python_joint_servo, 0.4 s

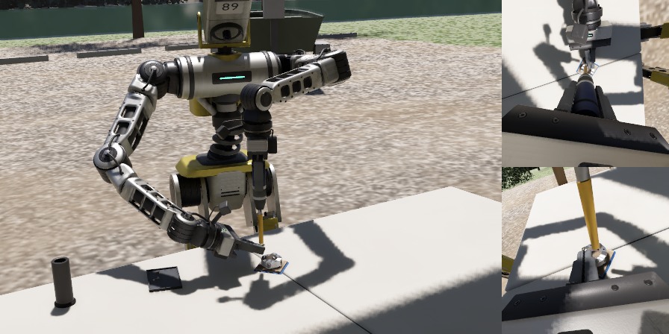R joints 42 33 -69 67 -47 52 -100, 460 -43 808, 0 92 -40, 100 0 0, 2. L joints 98 1 -103 69 -77 81 -44, 479 -44 987, 0 0 -100, -94 34 0, 33. Torso joints 442. Base. Camera 1839 -477 1435, -92 28 -27, 30 95 -3
right.servo_j([0.741, 0.569, -1.212, 1.172, -0.828, 0.902, -1.738])
right.gripper.move(0.002)
left.servo_j([1.716, 0.019, -1.793, 1.202, -1.352, 1.421, -0.769])
left.gripper.move(0.033)
torso.move(0.442)
base.move(0.000, 0.000, 0.000)

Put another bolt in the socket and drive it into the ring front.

right.servo_j([0.672, 0.459, -1.039, 0.863, -0.626, 1.206, -2.012])
right.gripper.move(0.000)
left.servo_j([1.747, -0.007, -1.768, 1.176, -1.329, 1.460, -0.767])
left.gripper.move(0.000)
